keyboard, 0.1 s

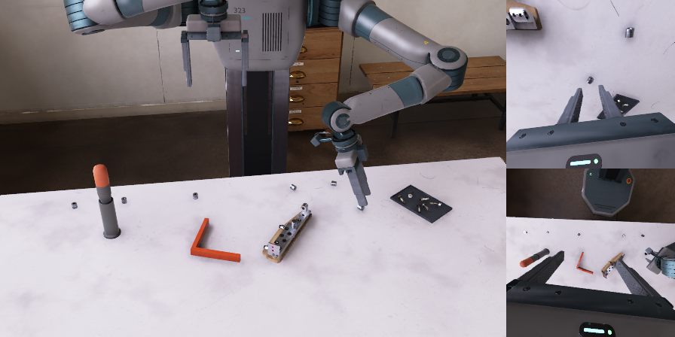R -97 642 1319, 0 100 0, 100 0 1, 128. L 306 982 1274, 35 93 -12, 32 0 95, 40. Base. Camera 1032, 0 57 82, 100 1 0

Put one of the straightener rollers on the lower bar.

L> w1 q8 j1
